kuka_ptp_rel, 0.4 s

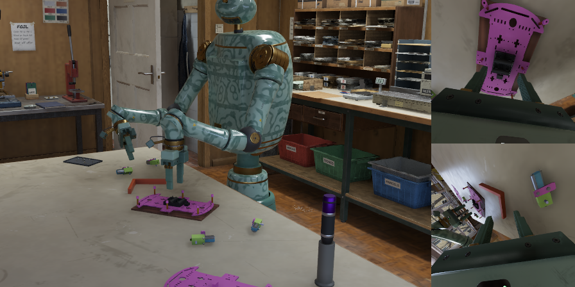R joints 28 14 -11 80 102 -110 -120, 486 -120 99, 0 76 -65, -19 -64 -74, 45. L joints 29 16 -7 90 78 -147 15, 479 303 91, 0 0 -100, -78 -63 0, 66. Torso joints 362. Base. Camera 1173 1871 626, -46 -86 -23, -88 47 1

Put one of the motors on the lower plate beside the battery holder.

R: PTP_REL {A1 7.04, A2 0.95, A3 -8.32, A4 -2.01, A5 -14.30, A6 -5.67, A7 -0.52}
R: GRIP(34.2)
L: PTP_REL {A1 0.00, A2 0.00, A3 -0.03, A4 -0.08, A5 -0.13, A6 0.15, A7 -0.12}
